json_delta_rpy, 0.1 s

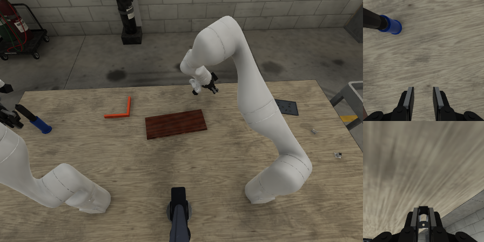R 618 -227 48, 27 -48 -83, 91 41 6, 12. L 301 599 252, 0 0 -100, -21 -98 0, 26. Camera -90 -4 813, 55 -3 -84, -5 -100 0

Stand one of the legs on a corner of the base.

{"right": {"position": {"x": 0.3, "y": -2.0, "z": 0.9}, "rotation": {"roll": 6.5, "pitch": -0.6, "yaw": -1.5}, "grip": 0.00}, "left": {"position": {"x": 0.1, "y": 0.0, "z": 0.0}, "grip": 0.29}}
